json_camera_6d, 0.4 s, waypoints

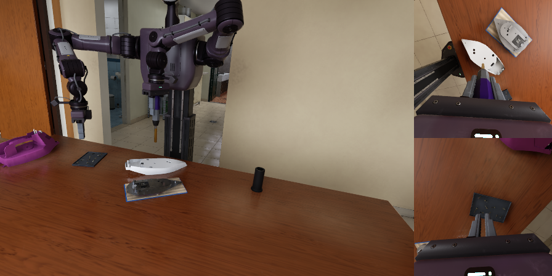R -550 -10 1016, -8 94 32, -33 -33 88, 9. L -217 -112 981, -9 94 32, -56 22 -80, 29. Base. Camera 493, 8 -94 -32
{"right": {"position": [-0.550, -0.010, 1.016], "rotation": [-0.941, 0.035, -0.336, -0.328, -0.331, 0.885], "gripper": 0.009}, "left": {"position": [-0.217, -0.112, 0.981], "rotation": [0.822, 0.253, -0.510, -0.562, 0.220, -0.797], "gripper": 0.029}, "base": [0.000, 0.000, 0.000]}

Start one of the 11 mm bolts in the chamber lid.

{"right": {"position": [-0.535, 0.023, 1.025], "rotation": [-0.868, -0.228, 0.441, 0.490, -0.247, 0.836], "gripper": 0.009}, "left": {"position": [-0.216, -0.111, 0.981], "rotation": [0.822, 0.253, -0.510, -0.562, 0.221, -0.797], "gripper": 0.000}, "base": [0.000, 0.000, 0.000]}
